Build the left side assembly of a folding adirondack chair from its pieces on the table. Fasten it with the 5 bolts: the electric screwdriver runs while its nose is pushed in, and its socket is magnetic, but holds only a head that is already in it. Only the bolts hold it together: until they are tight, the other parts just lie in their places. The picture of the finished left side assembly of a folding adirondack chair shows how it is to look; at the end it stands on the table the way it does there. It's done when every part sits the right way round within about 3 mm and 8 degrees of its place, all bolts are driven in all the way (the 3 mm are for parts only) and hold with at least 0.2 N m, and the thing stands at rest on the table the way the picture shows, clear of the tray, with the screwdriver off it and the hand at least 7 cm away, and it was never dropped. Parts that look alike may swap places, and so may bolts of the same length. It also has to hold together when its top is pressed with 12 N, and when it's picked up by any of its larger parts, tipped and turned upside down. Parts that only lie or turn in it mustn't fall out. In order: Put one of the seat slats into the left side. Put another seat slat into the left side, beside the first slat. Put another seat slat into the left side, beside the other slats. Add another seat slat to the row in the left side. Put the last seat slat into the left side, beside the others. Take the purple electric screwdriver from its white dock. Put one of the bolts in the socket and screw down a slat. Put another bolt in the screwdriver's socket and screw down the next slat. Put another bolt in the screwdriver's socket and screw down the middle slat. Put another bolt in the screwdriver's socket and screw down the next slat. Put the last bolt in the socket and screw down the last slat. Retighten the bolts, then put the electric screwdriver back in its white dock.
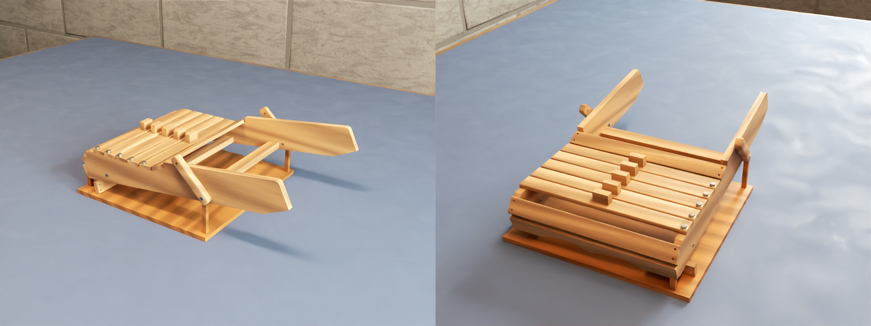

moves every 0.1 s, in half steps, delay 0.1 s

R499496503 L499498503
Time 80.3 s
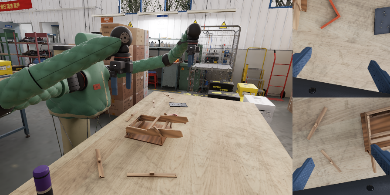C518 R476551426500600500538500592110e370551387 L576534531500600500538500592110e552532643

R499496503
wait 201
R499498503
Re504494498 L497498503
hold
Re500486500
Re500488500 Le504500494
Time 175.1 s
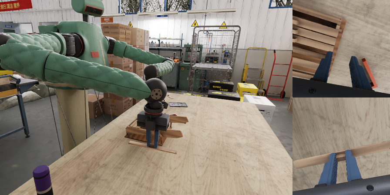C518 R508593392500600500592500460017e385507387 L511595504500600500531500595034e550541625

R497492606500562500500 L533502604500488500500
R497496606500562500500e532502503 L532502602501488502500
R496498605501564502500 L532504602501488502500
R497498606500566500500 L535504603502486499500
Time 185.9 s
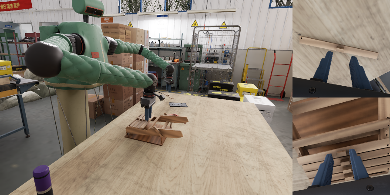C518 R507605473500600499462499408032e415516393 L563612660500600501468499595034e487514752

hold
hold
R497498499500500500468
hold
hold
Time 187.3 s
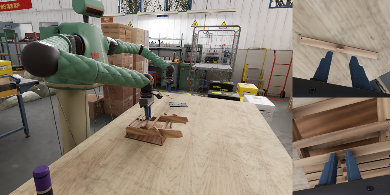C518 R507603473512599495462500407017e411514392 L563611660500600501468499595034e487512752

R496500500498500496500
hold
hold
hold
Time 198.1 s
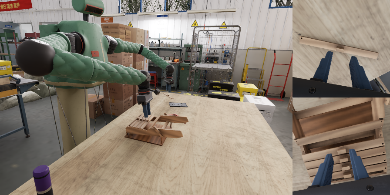C518 R506599473515599493462500407032e409514391 L563612660500600501468499595034e487513751

L498542496
L497542497
L497530499
L497518499
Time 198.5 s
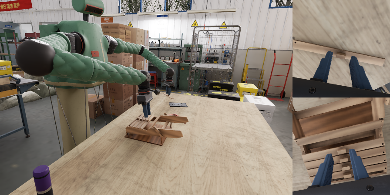C518 R506599473515599493462500407032e409514392 L563620660500600501468499595034e489516750

hold
hold
L497496499500500500466
hold
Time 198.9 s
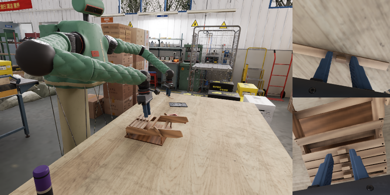C518 R506599473515599493462500407032e409514391 L563623660500600501468499595034e490517749

hold
hold
hold
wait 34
R497492497 L497488499
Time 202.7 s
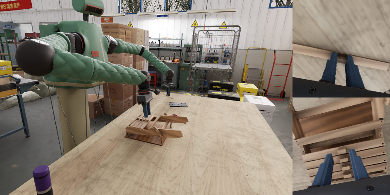C518 R506599473515599493462500407032e409514391 L563623660500600500468500595017e490517749

R495476493 L497470499
R488460479500500500526 L495450489
R475452454501496502500e455474487 L490434467500502500500
R463454431501494502500 L483430442500506500500
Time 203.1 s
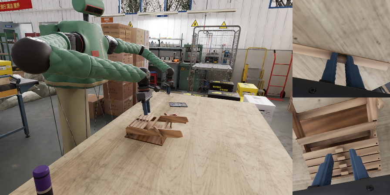C518 R505594470515599493462500407032e407512391 L563617658500600500468500595017e489515750

R456458416501492502500 L476440421500508500500e536512478
R453466409499490503500 L472454407500508500500
R452472407499488503500e413484490 L472466401500508500500
R454476411500488504500 L471478404500508500500e559532454
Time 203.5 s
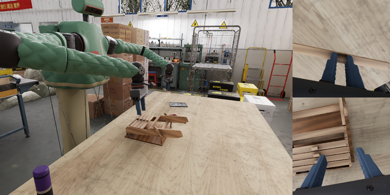C518 R496587453514599494468499405058e388508387 L558606642500600501473499596017e494516747

R453476409500488504500 L471482399498510501500
R454478411500486504500 L471480399498510501500
R451484408500486504500 L468488398500512500500
R453482409499486503500 L470488402500512500500
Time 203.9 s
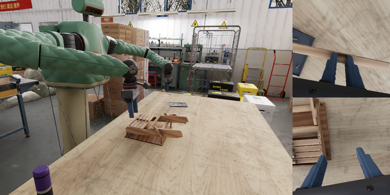C518 R487583435511599496478498403058e369505386 L552602621500600500480500598017e505522738

R454482407499484503500 L471492399500512500500
R454484407500484504500 L471494399500512500500e566536423
R456484410498484505500 L472494403500512500500
R454484411498484505500 L471494399498514501500
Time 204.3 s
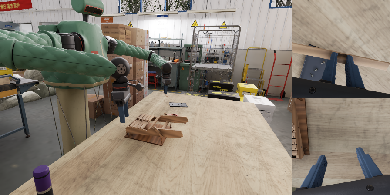C518 R477579413509600497490498401058e349504389 L546601598500600501490499599017e520531721

R453484414500484504500 L470494402498514501500
R454482411500484504500 L471492404499512498500e558528409
R453482409500484504500 L472494401499512498500
R453482409500484504500 L471494399500514500500
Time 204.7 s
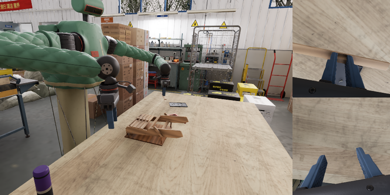C518 R468577396506600498501498400058e341505390 L541600580500600500498500600017e529536708

R455482413499484503500 L472496401498514501500
R453482409499484503500 L472494401498514501500e544524393
R455482413500486504500 L473494405500514500500
R454480411500486504500 L472492403500514500500
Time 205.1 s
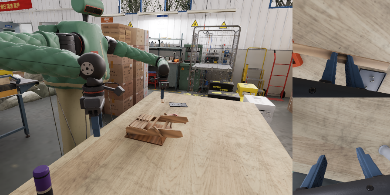C518 R459574377504600499512498401058e332505393 L535600559500600500507500600017e539542688

R454482411499486503500 L470494402499514498500
R451482410499486503500 L470494402497512499500e527514388
R453482414499488503500 L471494404497512499500
R455484413501490502500 L471492404500512500500
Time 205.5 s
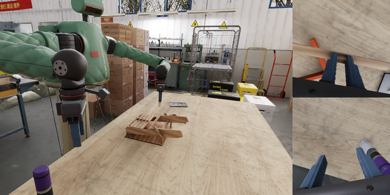C518 R449571356502600500523499403058e327505395 L529599536500600500518500598017e546545661

R456486416501490502500 L471492404500512500500
R458488420499492503500 L470492402500512500500e510506384
R464492433499494503500 L471494404498512501500
R469496446499494503500 L470494402497512499500
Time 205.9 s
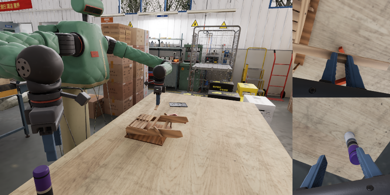C518 R440569339500600500528500404058e326504395 L523598515500600501526499596017e548547639

R480502465 L470494402497510499500
R489504481 L472492401499510498500e493500385
R495502493 L472494403500510500500
L472496403500508500500
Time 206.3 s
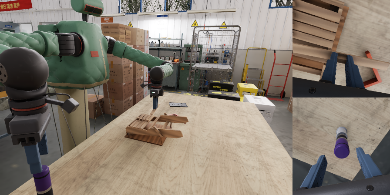C518 R438571333500600500530501405058e327504395 L518597497500600500533500595017e548548623

L473504409498506501500
L475506413497506499500e478502400
L477510427497506499500
L481514443
